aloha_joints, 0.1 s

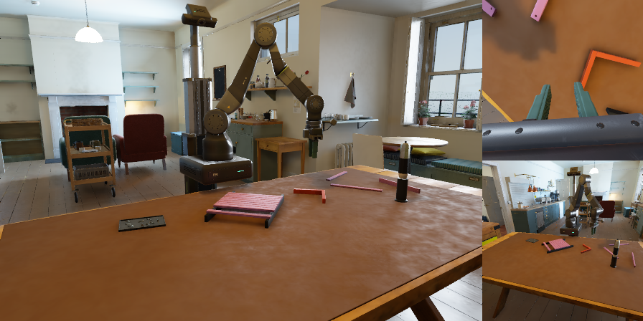R joints -55 38 99 0 44 -10, 362 320 162, 0 0 -100, 91 -41 0, 34. Torso joints 490. Base. Camera 1447 -700 415, -84 50 -19, 51 86 -1
[-0.962, 0.657, 1.726, -0.003, 0.766, -0.177, 0.31, 0.490, 0.000, 0.000, 0.000]

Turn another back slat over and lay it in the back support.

[-0.991, 0.739, 1.586, 0.010, 0.815, -0.331, 0.31, 0.490, 0.000, 0.000, 0.000]
